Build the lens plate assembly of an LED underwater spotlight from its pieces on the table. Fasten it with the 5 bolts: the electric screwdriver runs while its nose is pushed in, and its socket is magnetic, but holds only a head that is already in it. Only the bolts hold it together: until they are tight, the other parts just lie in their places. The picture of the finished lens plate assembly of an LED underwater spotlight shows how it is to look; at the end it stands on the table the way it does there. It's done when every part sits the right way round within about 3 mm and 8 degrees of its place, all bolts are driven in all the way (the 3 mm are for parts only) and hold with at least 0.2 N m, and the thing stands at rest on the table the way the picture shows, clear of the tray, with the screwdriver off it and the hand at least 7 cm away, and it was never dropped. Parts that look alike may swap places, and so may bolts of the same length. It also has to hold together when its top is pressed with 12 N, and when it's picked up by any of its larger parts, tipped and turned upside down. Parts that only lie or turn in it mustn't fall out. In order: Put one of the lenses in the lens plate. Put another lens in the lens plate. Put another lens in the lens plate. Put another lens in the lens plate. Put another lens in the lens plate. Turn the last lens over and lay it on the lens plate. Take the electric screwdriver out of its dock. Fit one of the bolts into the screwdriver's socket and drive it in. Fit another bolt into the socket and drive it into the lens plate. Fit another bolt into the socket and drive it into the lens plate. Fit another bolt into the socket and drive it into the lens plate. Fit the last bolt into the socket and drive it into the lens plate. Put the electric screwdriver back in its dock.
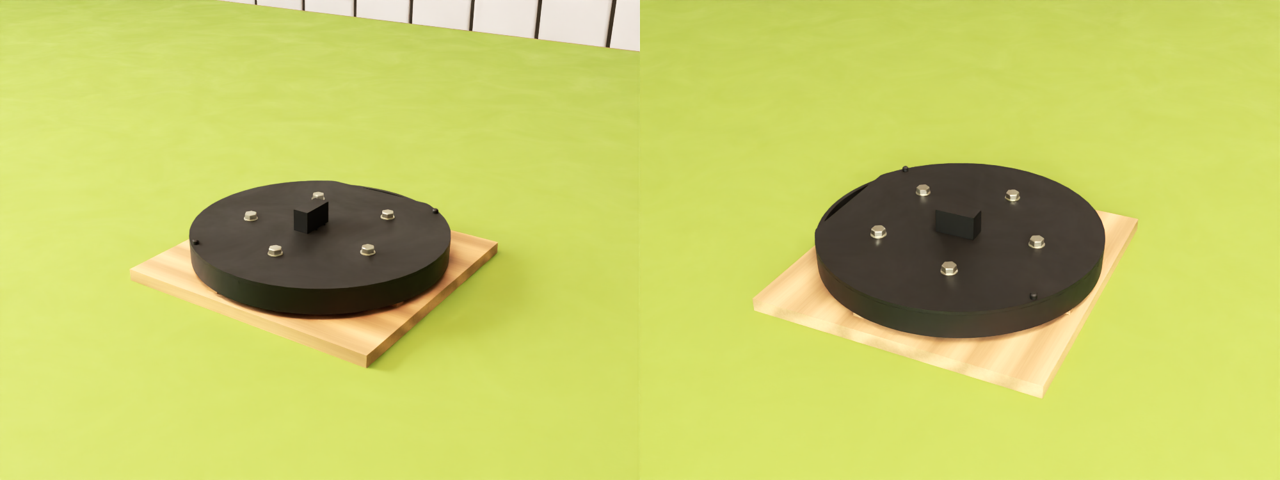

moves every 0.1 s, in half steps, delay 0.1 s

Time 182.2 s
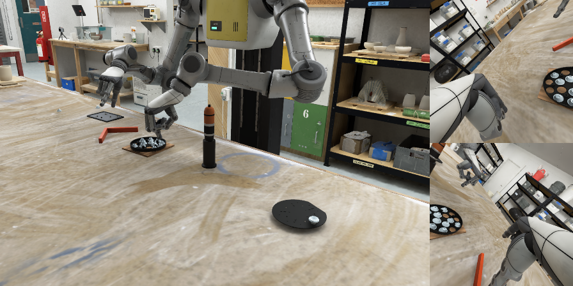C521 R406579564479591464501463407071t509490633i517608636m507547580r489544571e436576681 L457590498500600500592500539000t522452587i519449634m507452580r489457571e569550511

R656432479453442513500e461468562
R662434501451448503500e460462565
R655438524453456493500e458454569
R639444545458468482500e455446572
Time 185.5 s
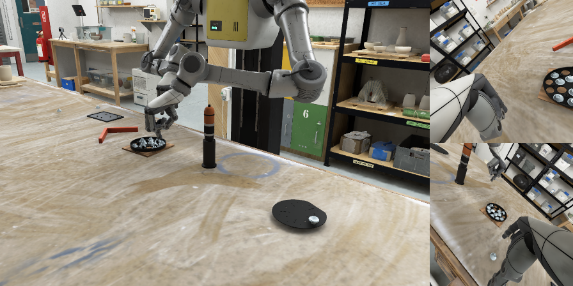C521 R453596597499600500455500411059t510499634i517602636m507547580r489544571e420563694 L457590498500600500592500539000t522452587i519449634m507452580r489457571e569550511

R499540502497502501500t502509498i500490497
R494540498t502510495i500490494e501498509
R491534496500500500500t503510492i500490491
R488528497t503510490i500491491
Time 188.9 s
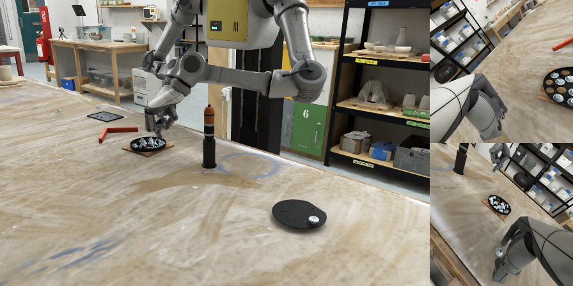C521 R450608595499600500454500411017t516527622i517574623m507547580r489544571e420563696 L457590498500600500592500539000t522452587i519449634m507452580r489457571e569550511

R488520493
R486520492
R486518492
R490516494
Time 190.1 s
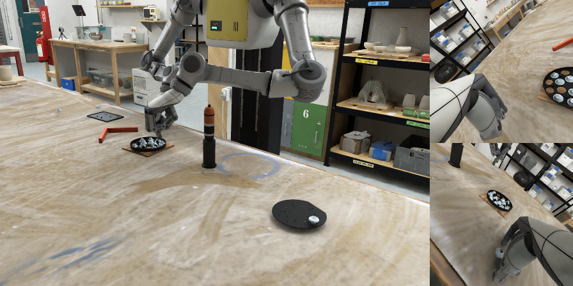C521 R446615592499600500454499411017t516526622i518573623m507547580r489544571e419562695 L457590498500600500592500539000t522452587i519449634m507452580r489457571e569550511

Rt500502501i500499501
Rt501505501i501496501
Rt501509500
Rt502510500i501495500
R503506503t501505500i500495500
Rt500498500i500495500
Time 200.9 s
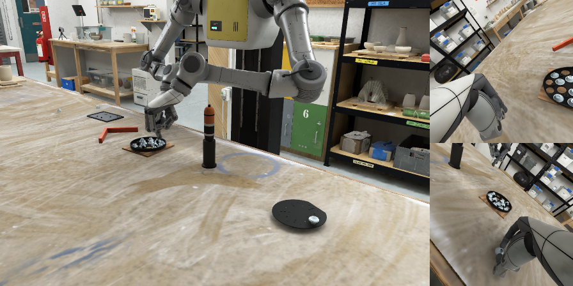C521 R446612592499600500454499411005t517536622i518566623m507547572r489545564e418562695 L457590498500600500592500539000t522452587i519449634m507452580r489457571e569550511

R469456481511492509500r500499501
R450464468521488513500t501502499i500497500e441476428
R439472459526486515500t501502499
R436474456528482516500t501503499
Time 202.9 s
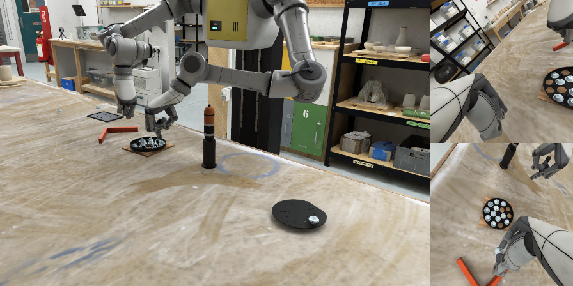C521 R417590558468585542542552426003t517536622i519565624m507547574r489544565e389528636 L457590498500600500592500539000t522452587i519449634m507452580r489457571e569550511

R511498470505468483500
R512500470503470482500
R515502469501470481500
R517502470500470480500
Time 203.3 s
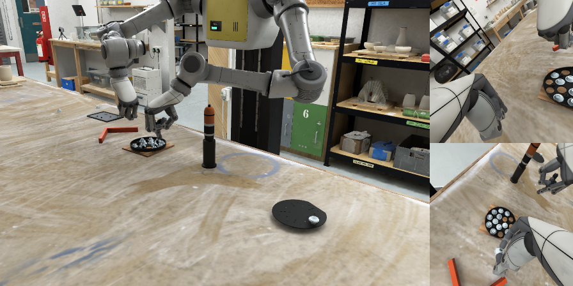C521 R420590551470588538564547440003t517536622i519565624m507547574r489544565e390526628 L457590498500600500592500539000t522452587i519449634m507452580r489457571e569550511

R521506472498470480500
R522508472498470480500t501503500
R525510471496470479500t500503499
R525510471494472478500
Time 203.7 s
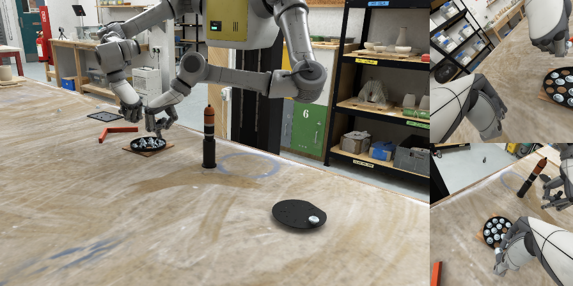C521 R424592545476592530582536456003t517537622i519565624m507547574r489544565e394527622 L457590498500600500592500539000t522452587i519449634m507452580r489457571e569550511

R526514470494472478500i500497499
R528516470492474477500t500503499
R529518471490476476500
R530518476490478478500
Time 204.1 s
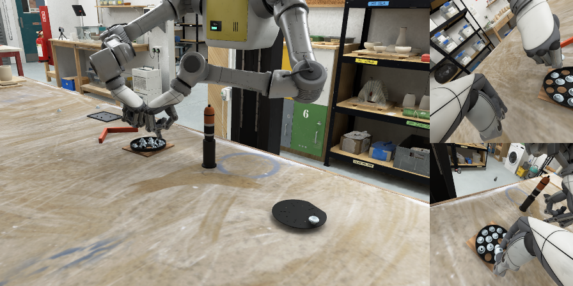C521 R430596538487597522594519471003t517537622i518565624m507547574r489544565e399530615 L457590498500600500592500539000t522452587i519449634m507452580r489457571e569550511

R533520479491480479500
R532518481491482481500
R529518482490484483500
R524518484491486485500
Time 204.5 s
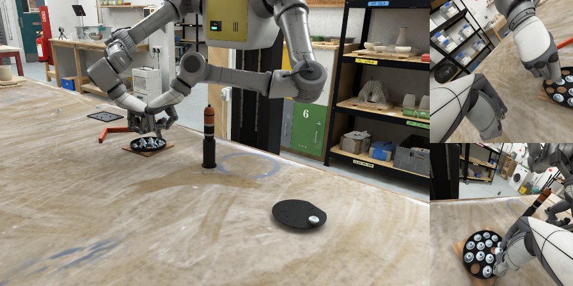C521 R437600533499599514599504484003t517537622i518565624m507547574r489544565e405534610 L457590498500600500592500539000t522452587i519449634m507452580r489457571e569550511

R521524485494490489500
R514528486497492492500
R506528490
R499524491
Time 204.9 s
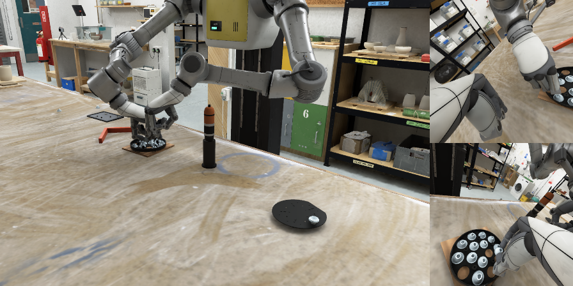C521 R440606529504599512599497490003t517537622i518565624m507547574r489544565e412536605 L458590498500600500592500539000t522452587i519449634m507452580r489457571e569550511

R499518493
R499512497
R500504500
hold
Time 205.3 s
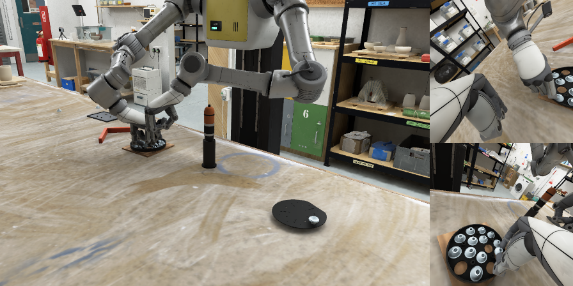C521 R440609528504599512599497490003t517537622i518565624m507547574r489544565e414537603 L457590498500600500592500539000t522452587i519449634m507452580r489457571e569550511

hold
hold
hold
hold
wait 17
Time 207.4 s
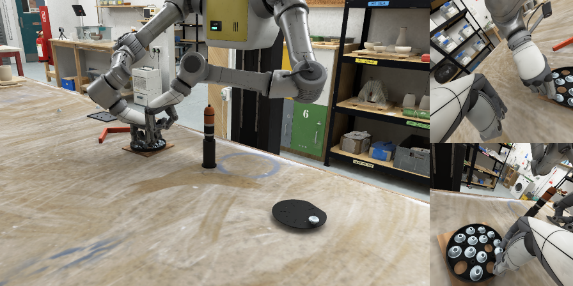C521 R440609528504599512599497490003t517537622i518565624m507547574r489544565e414536603 L457590498500600500592500539000t522452587i519449634m507452580r489457571e569550511

hold
hold
hold
hold
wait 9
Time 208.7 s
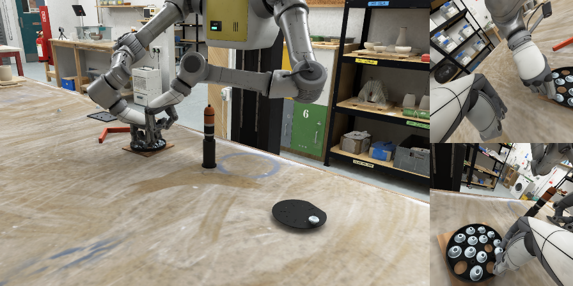C521 R440609528504599512599497490003t517537622i518565624m507547574r489544565e414536603 L457590498500600500592500539000t522452587i519449634m507452580r489457571e569550511

hold
hold
hold
hold
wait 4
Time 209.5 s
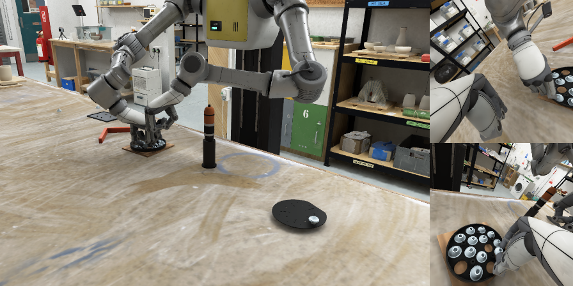C521 R440609528504599512599497490003t517537622i518565624m507547574r489544565e414536603 L457590498500600500592500539000t522452587i519449634m507452580r489457571e569550511

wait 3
R501500503498500499500
R500502500495500496500
R500502500496500494500
R499504502496500494500
hold
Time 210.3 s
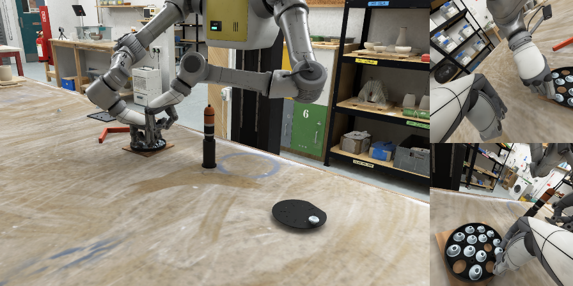C521 R440610527507599509599494490003t517537622i518565624m507547574r489544565e415537603 L457590498500600500592500539000t522452587i519449634m507452580r489457571e569550511

R499502502497500497500
R502500501
hold
R501498503
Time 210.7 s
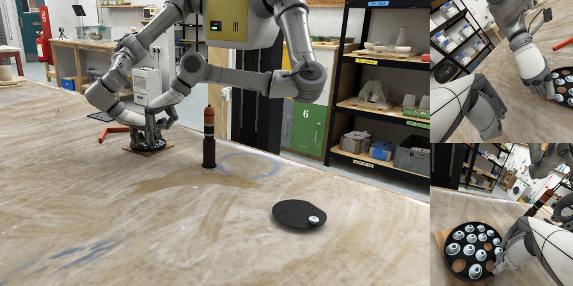C521 R440611527509599508599492490003t517537622i518565624m507547574r489544565e415538603 L457590498500600500592500539000t522452587i519449634m507452580r489457571e569550511

hold
hold
R501498503
hold
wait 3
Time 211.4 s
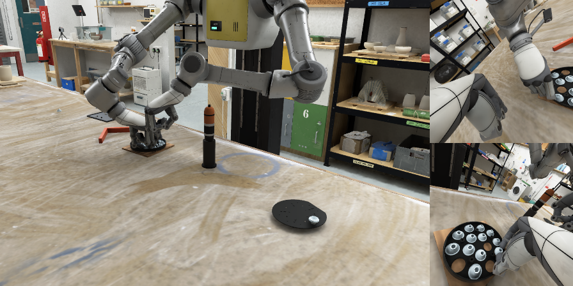C521 R440611527509599508599492490003t517537622i518565624m507547574r489544565e415538603 L457590498500600500592500539000t522452587i519449634m507452580r489457571e569550511

hold
hold
hold
R498498504
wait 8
Rt500502499i500498499m500500501r500500501
Rt500498500i500502500m500500502r500499503
Rt499494500i499505500m500500506r500499505
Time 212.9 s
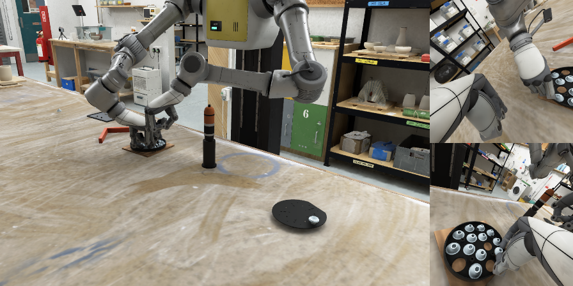C521 R440611527509599508599492490003t517537622i518565624m507547574r489544566e415538603 L457590498500600500592500539000t522452587i519449634m507452580r489457571e569550511

Rt499493500i499506500r500499505
Rt499493500m500500503
Rm500500502
Rt499496501
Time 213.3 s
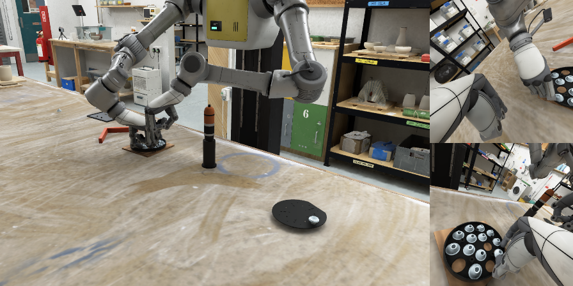C521 R440611527509599508599492490011t517531622i518571624m507547579r489543571e415538603 L458590498500600500592500539000t522452587i519449634m507452580r489457571e569550511

hold
hold
hold
R500496504
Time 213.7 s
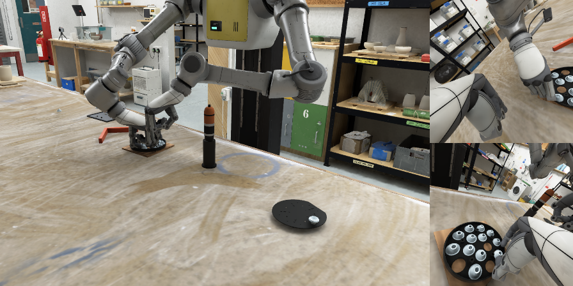C521 R440611527509599508599492490012t516530622i518571624m507547580r489543571e415538603 L458590498500600500592500539000t522452587i519449634m507452580r489457571e569550511

R500492504t499497501
R498482504
R496474505t500498500i500501500e487484501
R491470507t500496500i500503500
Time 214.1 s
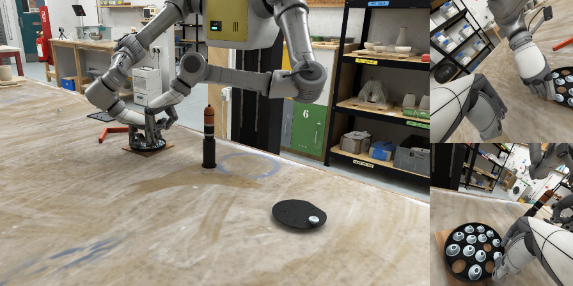C521 R440609527509599508599492490015t516528623i518571624m507547580r489543571e413536604 L457590498500600500592500539000t522452587i519449634m507452580r489457571e569550511

R487474510t500499500
R487478510
R491480511
R492482510t500501499
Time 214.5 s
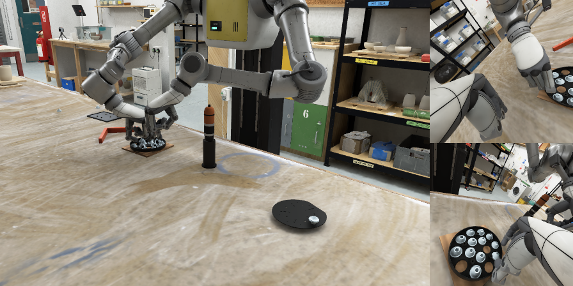C521 R437604528509599508599492490018t516526623i518574624m507547581r489543571e409535607 L457590498500600500592500539000t522452587i519449634m507452580r489457571e569550511

R492488508
R496492505
hold
hold
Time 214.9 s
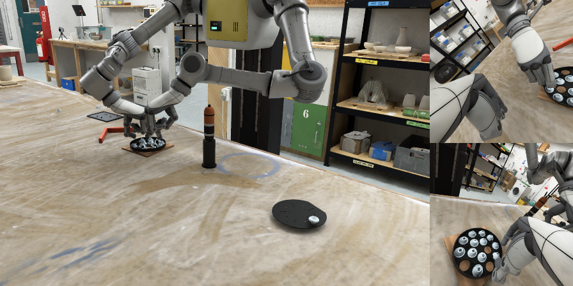C521 R436602529509599508599492490017t516527622i518574624m507547581r489543571e408534607 L457590498500600500592500539000t522452587i519449634m507452580r489457571e569550511

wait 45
Rt500501500i500499501
Rt501504498i499500506
Rt504515486i500486510
Rt506522471i501481509
Rt505516469i501484505
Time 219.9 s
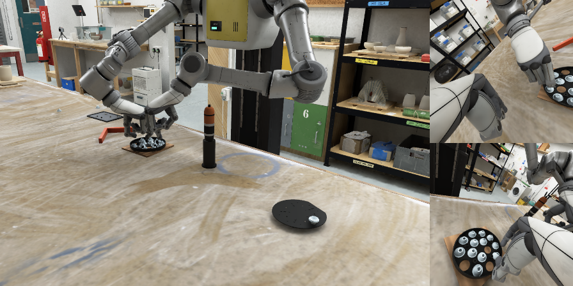C521 R436602529509599508599492490004t518538614i517569633m507547581r489543571e408534607 L457590498500600500592500539000t522452587i519449634m507452580r489457571e569550511

Ri501488500
Rt501499491
Rt500498497i501495499
hold
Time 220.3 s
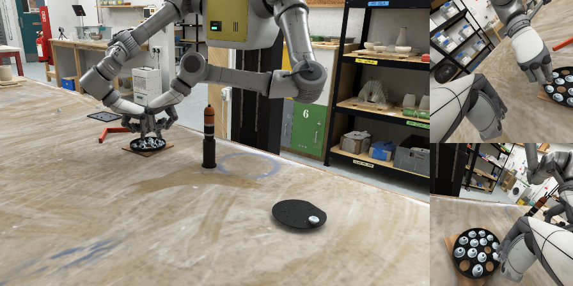C521 R436602529509599508599492490000t523549588i518553635m507547581r489543571e408534607 L457590498500600500592500539000t522452587i519449634m507452580r489457571e569550511

hold
R500498504499500497500
R498496504498500495500
R497498501496502490500
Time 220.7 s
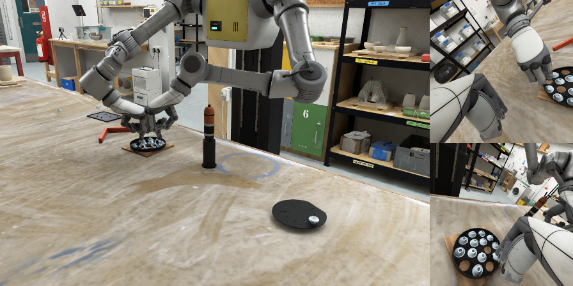C521 R436602529510599508599491490000t522547587i519551634m507547581r489543571e408534608 L457590498500600500592500539000t522452587i519449634m507452580r489457571e569550511

R496498500494502484500
R496498500492502482500
R496498500491502479500
R497498501492502477500
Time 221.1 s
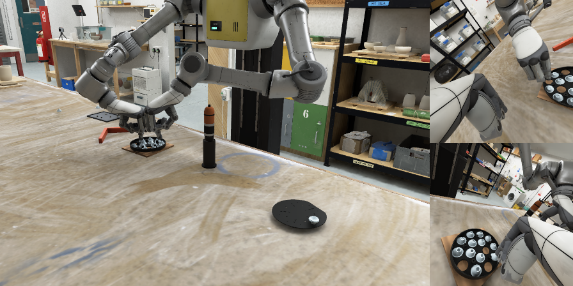C521 R435602528521598503597479490000t522547587i519551634m507547581r489543571e409536608 L457590498500600500592500539000t522452587i519449634m507452580r489457571e569550511

R497498501492500477500
R497498501493500480500
R497500501494502482500
R497504501495502487500
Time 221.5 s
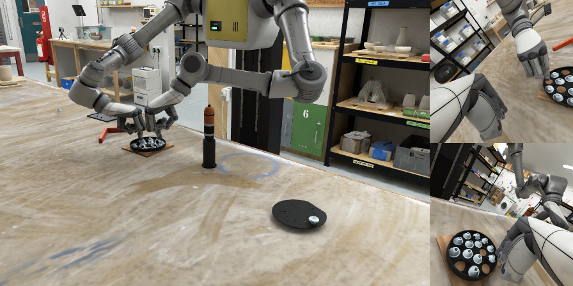C521 R435602528536593498593464490000t522547587i519551634m507547581r489543571e412538607 L457590498500600500592500539000t522452587i519449634m507452580r489457571e569550511

R499512502496500490500
R500516504498500495500
R503518503
R500514504
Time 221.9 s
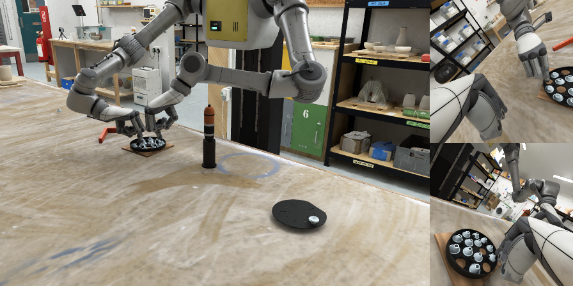C521 R435605527542591495590458491000t522547587i519551634m507547581r489543571e415538604 L457590498500600500592500539000t522452587i519449634m507452580r489457571e569550511

R501510503
R501508503
R501506503
R500506504
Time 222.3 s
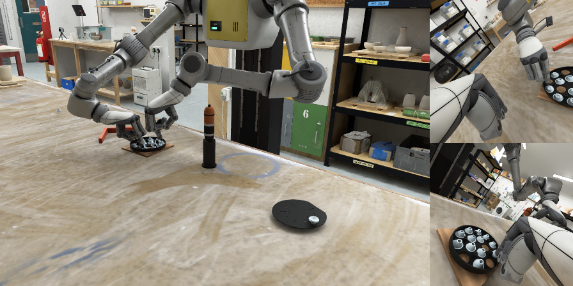C521 R435608527542591495590458491000t522547587i519551634m507547581r489543571e417538602 L457590498500600500592500539000t522452587i519449634m507452580r489457571e569550511

R500504504
R503504503
R503504503
R502502505
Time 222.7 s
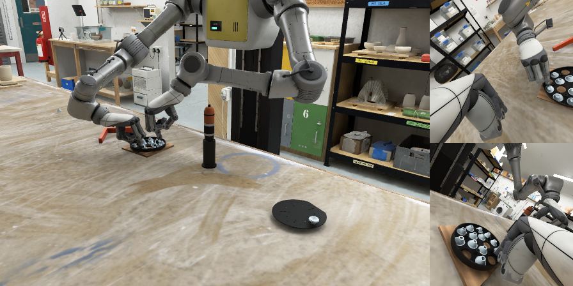C521 R435609527542591495590458491000t522547587i519550634m507547581r489543571e419537600 L457590498500600500592500539000t522452587i519449634m507452580r489457571e569550511

R502502505
R502504505
R503504503i499503501
hold
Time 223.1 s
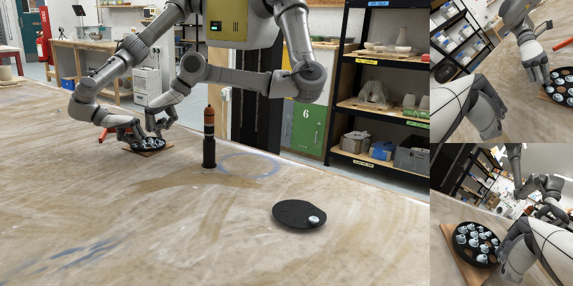C521 R435610527542591495590458491000t522547587i519550634m507547581r489543571e420537598 L457590498500600500592500539000t522452587i519449634m507452580r489457571e569550511

R504500506
hold
hold
hold
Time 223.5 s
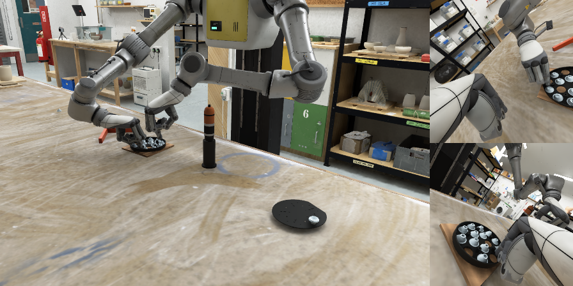C521 R435610527542591496590458491000t522547587i519551634m507547581r489543571e420537598 L457590498500600500592500539000t522452587i519449634m507452580r489457571e569550511

Ri499503501
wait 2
R505496504
R505488504
R503476503498500504500
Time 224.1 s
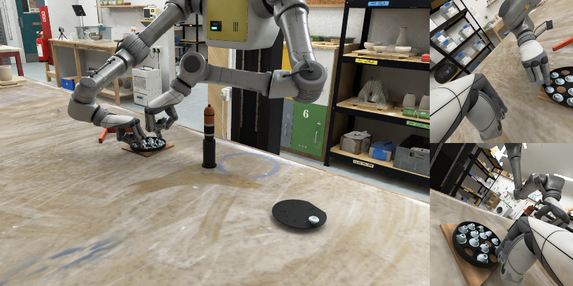C521 R435610527542591496590458491000t522547587i519552635m507547581r489543571e419537599 L457590498500600500592500539000t522452587i519449634m507452580r489457571e569550511

R504468502499500508500
R505470498500500515500i500499500e473492519
R508474492502500522500
R509478489503500525500
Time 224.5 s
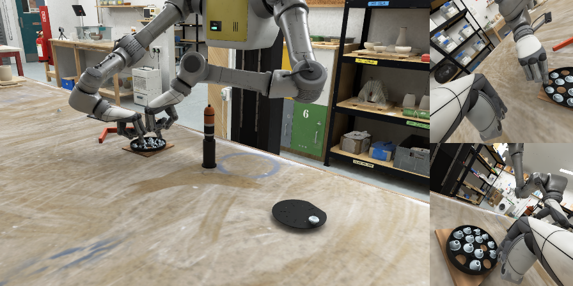C521 R436604526531595496594468491000t522547587i518553635m507547581r489543571e412537605 L457590498500600500592500539000t522452587i519449634m507452580r489457571e569550511

R511482485503500525500i500499500
R508484486501500524500
R507484488502500522500
R506486490500500520500
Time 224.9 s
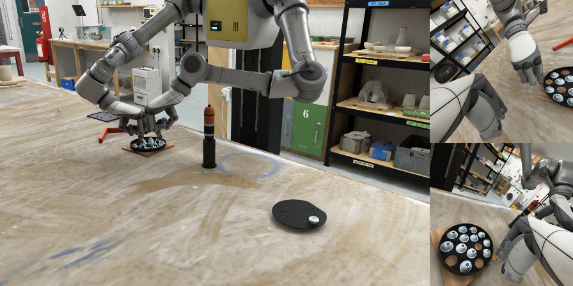C521 R437602522514599498599486490000t522547587i519551634m507547581r489543571e410534605 L458590498500600500592500539000t522452587i519449634m507452580r489457571e569550511

R506486490501502518500
R505490493501502513500
R504490495500500511500
R503494499501500509500
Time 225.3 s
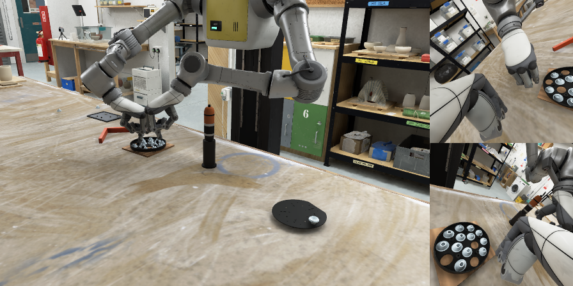C521 R437600520504600499599496490000t522547587i519551634m507547581r489543571e410532604 L457590498500600500592500539000t522452587i519449634m507452580r489457571e569550511

R503494499501500509500
hold
hold
hold
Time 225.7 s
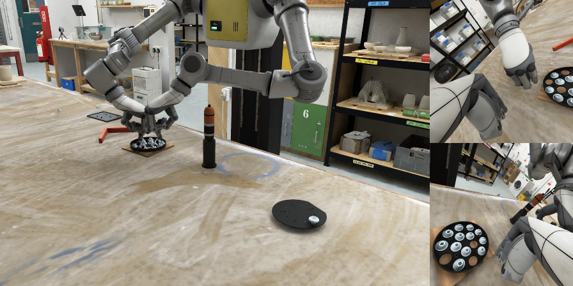C521 R437599520500600499599500490000t522547587i519551634m507547581r489543571e410531603 L457590498500600500592500539000t522452587i519449634m507452580r489457571e569550511

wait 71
Ri500502501
Rt499501511i498513504
Rt495488535i497533505
Rt489461546i497545503
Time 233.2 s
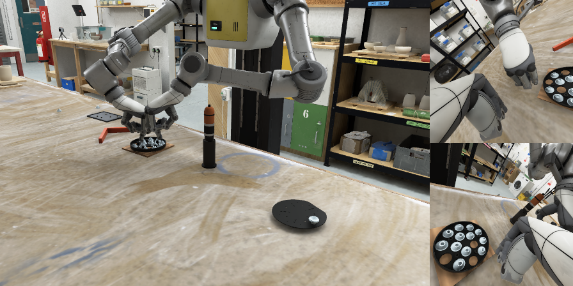C521 R437599520500600499599500490000t521547601i517565638m507547581r489543571e410532603 L457590498500600500592500539000t522452587i519449634m507452580r489457571e569550511

Rt488448534i499541499
Rt492457512i501524497
Rt497477499i501516497
Rt499491497i501509497
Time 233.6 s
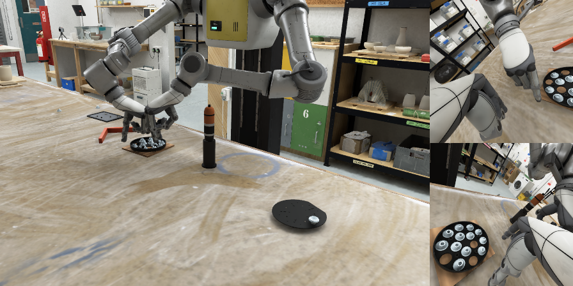C521 R437599520500600499599500490066t509494634i516607636m507547581r489543571e410532603 L457590498500600500592500539000t522452587i519449634m507452580r489457571e569550511

Ri500506498
hold
hold
Rt500499500
hold
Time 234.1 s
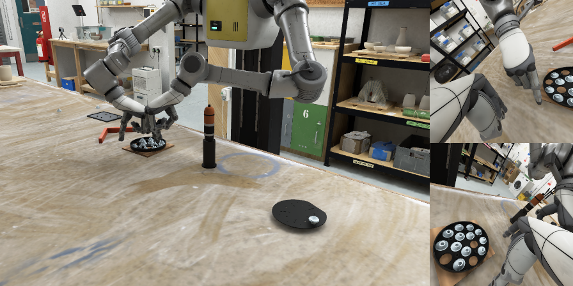C521 R437599520500600499599500490072t509490633i517610635m507547581r489543571e410532603 L457590498500600500592500539000t522452587i519449634m507452580r489457571e569550511

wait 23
R498498506t501506501i500498500
R495498513498504499500t502510501i500495500
R488496523498510499500t502512501i500492500
R481492535496514498500t502511500i500494499
